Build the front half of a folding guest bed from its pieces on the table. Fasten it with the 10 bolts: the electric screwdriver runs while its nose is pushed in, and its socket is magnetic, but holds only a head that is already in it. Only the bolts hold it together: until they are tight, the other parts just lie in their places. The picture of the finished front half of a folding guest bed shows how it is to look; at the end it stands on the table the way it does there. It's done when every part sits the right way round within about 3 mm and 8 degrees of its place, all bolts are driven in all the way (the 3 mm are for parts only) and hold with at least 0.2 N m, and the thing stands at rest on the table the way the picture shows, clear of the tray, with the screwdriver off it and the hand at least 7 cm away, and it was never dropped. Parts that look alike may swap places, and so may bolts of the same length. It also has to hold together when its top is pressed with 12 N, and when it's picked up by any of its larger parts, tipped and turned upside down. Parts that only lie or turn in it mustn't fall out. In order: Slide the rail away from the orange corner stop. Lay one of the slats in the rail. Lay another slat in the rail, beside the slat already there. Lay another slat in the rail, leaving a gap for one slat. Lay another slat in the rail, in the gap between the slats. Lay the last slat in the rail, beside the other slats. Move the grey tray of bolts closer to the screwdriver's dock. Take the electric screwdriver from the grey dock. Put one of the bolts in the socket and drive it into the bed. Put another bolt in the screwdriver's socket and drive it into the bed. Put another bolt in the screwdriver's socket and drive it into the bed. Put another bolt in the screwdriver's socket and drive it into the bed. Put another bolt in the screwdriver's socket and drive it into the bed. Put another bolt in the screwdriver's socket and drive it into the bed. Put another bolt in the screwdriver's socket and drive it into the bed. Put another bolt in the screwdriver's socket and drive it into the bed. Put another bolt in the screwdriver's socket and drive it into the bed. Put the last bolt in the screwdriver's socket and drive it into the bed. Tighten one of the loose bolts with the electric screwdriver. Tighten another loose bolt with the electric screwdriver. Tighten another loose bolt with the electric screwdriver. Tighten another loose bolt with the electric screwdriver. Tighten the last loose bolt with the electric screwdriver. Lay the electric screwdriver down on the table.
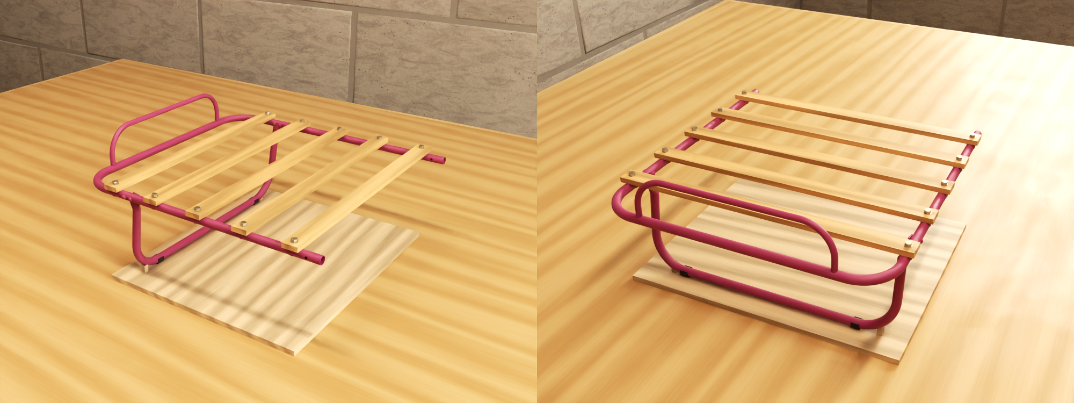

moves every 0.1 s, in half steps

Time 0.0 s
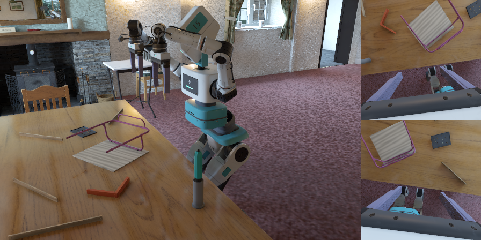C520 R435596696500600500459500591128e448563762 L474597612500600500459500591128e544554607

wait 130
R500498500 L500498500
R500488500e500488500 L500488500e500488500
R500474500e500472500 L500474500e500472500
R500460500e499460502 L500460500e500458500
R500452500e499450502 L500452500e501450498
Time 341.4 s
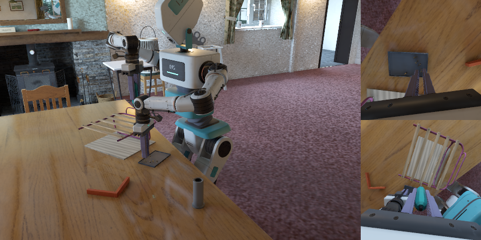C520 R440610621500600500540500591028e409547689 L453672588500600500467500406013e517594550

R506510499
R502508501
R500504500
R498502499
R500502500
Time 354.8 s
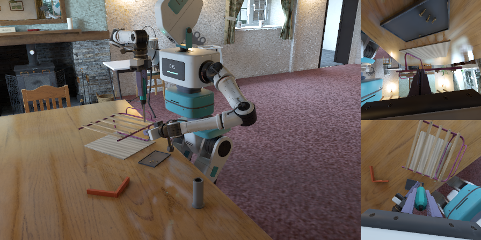C520 R451603614500600500540500592028e416543681 L452650612444532576421507439002e562609553

L500478517515504527500
L500486510509502518500
L501494506506500509500
hold
hold
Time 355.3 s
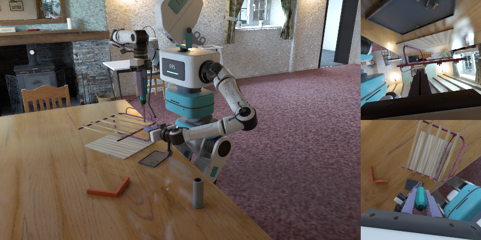C520 R451603614500600500540500592028e416543681 L452646614441516579420500441002e564614556

L500500500
hold
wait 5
R500500500
R504504498
R507510497
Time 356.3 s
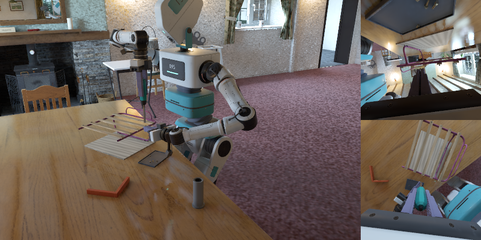C520 R452604614500600500540500592028e416543680 L452646614441516579420500441002e564614556

R506512499
R504510501
R503508499
R501506498
R500504500
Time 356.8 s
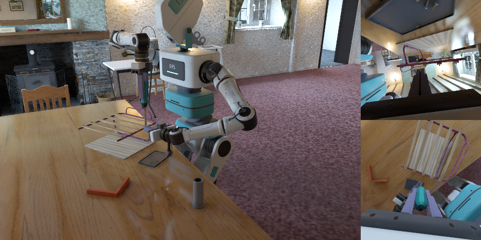C520 R452607613500600500540500592028e416544679 L452646614441516579420500441002e564614556

hold
R499500502
R499502502
R500504500
R500506500
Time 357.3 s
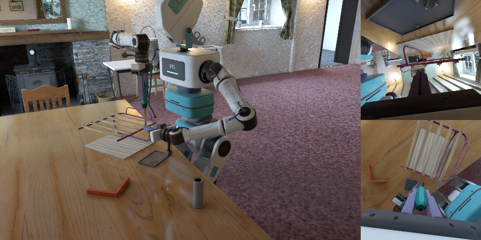C520 R452608614500600500540500592028e416545680 L452646614441516579420501441002e564614556

R500508500
R500512500
R500514500 L499494502501500503500
R500512500
R500510500
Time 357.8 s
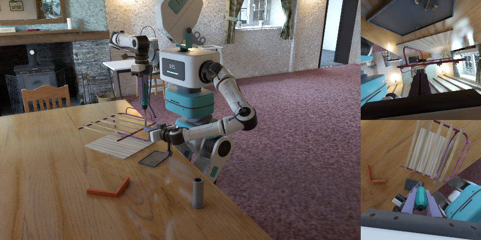C520 R452609614500600500540500592028e416546679 L452647614441517579420500441001e564614556

hold
R500502500
R500494500 L500494500
hold
R500500500
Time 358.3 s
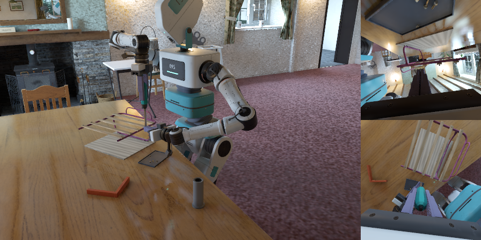C520 R452608614500600500540500592028e416545679 L452646614441516579419500441001e564614556

R500502500
hold
hold
hold
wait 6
L500498500500500500514
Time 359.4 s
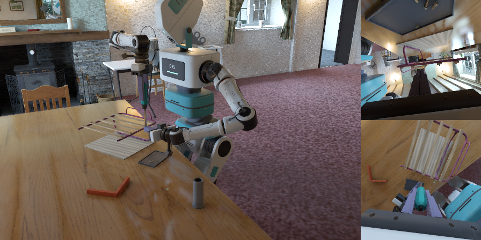C520 R452608614500600500540500592028e416545679 L452646614441516579420500441001e564614556

L500498500500500500512
hold
hold
hold
hold
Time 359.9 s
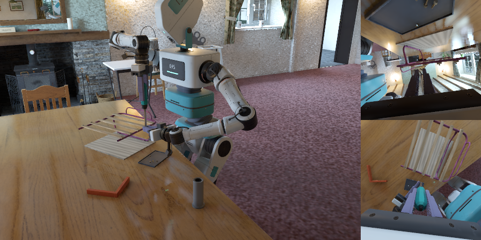C520 R452609614500600500540500592028e416545679 L452646614441516579420500441013e564614556

hold
R499484502 L507500490e503490495
R496468502e507484507 L517500478
R477468516 L519504472490500493500
R450482534 L517514475476502486500
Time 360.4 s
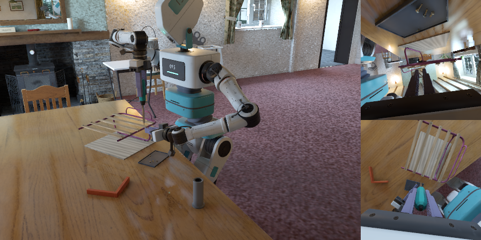C520 R449604616499600500540500592028e415543682 L455647609442523578420499441013e566610555

R429492548 L510524482464502478500
R420496554 L505528489459502475500
R420500557 L502528489456504475500
R419502559e468510572 L502528489456504475500
R417502558 L501526488457504474500
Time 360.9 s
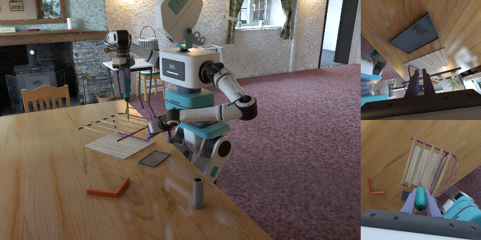C520 R426604631500600500540501592028e404547701 L456654606454563563417495444013e562601550

R417500555 L502524487457504474500
R416500556 L503526485457504474500
R416498559 L506526485457504474500
R418498560 L506524485457504474500
R417500558e494514559 L506524485457504474500
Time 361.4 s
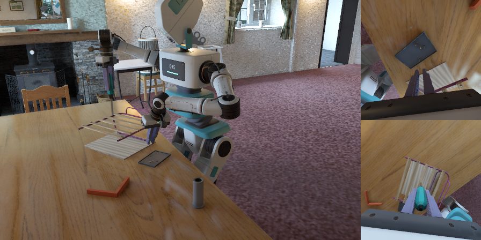C520 R403604648500600500540500592028e399553720 L457661602476591533413495450013e544599547

R417500558 L506522485459506472500
R417498555 L506520485460506470500e397486510
R426502549 L505522486465504474500
R439508543 L504528491470504480500
R462514527 L503532495482504488500
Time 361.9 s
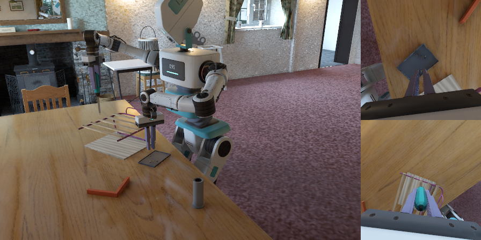C520 R383606661500600500540500592028e398557732 L458668599499600501411500455013e519597550

R485522512 L502530497492502494500
R497518501 L503522499498500499500
hold
hold
hold
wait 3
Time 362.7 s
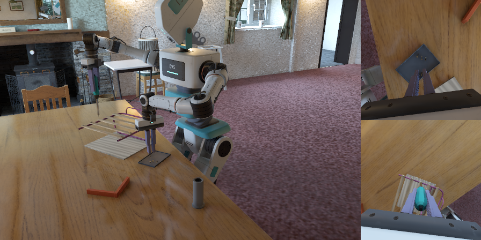C520 R382609662499600500540500592028e398559734 L459672599500600500411500455013e517599551

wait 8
R504504498
R508510496
R507512497
R503508499
R500504500
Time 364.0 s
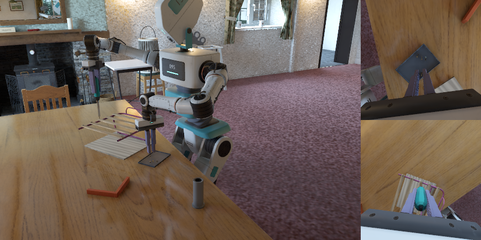C520 R383611661499600500540500592028e397560734 L459672599500600500411500455013e517599551

R500502500
R500502500
R500502500
R500504500
R500504500
